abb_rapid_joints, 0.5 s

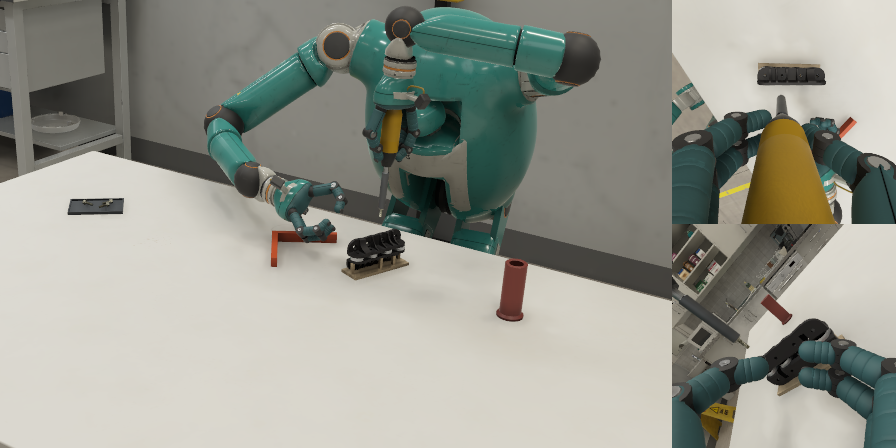R joints 46 55 -37 106 139 -28 46, 495 -39 83, 26 96 -7, 69 -24 -68, 22, tips 0 -20 129, 12 19 131, -12 19 131. L joints 125 53 -73 104 -75 92 50, 466 46 226, 5 -4 -100, 87 -49 7, 23, tips 0 21 145, 12 -18 146, -12 -19 146. Torso joints 390. Base. Camera 2035 654 772, -84 -38 -38, -43 90 5
T_ROB_R: MoveAbsJ [46.4,55.0,-36.8,105.8,139.4,-27.8,46.1], vmax, fine, tool0;
T_ROB_R: g_MoveTo 21.9;
T_ROB_R: Set_thumb [0.0,-20.2,129.3];
T_ROB_R: Set_index [11.5,19.0,130.8];
T_ROB_R: Set_middle [-11.5,18.5,130.9];
T_ROB_L: MoveAbsJ [125.1,53.1,-73.0,104.1,-74.9,91.6,50.5], vmax, fine, tool0;
T_ROB_L: g_MoveTo 22.7;
T_ROB_L: Set_thumb [0.0,21.2,145.2];
T_ROB_L: Set_index [11.5,-18.4,145.9];
T_ROB_L: Set_middle [-11.5,-18.8,145.8];
Set_torso [389.5];
Set_base [0.0,0.0,0.0];

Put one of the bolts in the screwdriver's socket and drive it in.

T_ROB_R: MoveAbsJ [46.4,55.0,-36.8,105.9,139.4,-27.8,46.1], vmax, fine, tool0;
T_ROB_R: g_MoveTo 21.8;
T_ROB_R: Set_thumb [0.0,-19.4,129.2];
T_ROB_R: Set_index [11.5,19.2,130.7];
T_ROB_R: Set_middle [-11.5,18.7,130.9];
T_ROB_L: MoveAbsJ [121.5,57.1,-74.4,110.1,-77.1,90.7,52.8], vmax, fine, tool0;
T_ROB_L: g_MoveTo 8.2;
T_ROB_L: Set_thumb [0.0,1.9,137.4];
T_ROB_L: Set_index [11.5,-8.2,142.6];
T_ROB_L: Set_middle [-11.5,-6.6,140.9];
